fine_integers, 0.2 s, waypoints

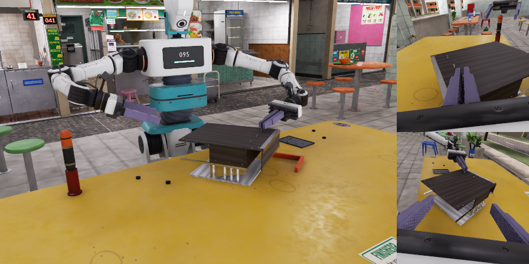R 488 -264 238, 20 91 -36, 98 -21 0, 128. L 577 138 166, 27 -93 -25, -95 -30 7, 6. Base. Camera 1543 -577 500, -87 40 -29, 42 91 -4
48832,-26382,23828,-16577,-13390,-11412,12800,57667,13813,16611,16534,-11466,12159,595,0,0,0

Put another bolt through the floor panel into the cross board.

48810,-26328,23800,-16586,-13453,-11437,12800,57678,13777,16584,16584,-11408,12201,0,-75,1,-3
